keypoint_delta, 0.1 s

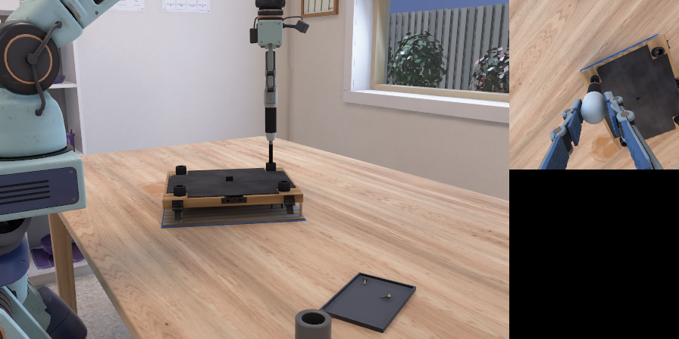R 40 114 1290, 0 100 2, -4 2 -100, 35. Base. Camera 375, 0 24 97, 100 1 0

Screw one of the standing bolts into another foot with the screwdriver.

R500505500498501465502499536 B500500500
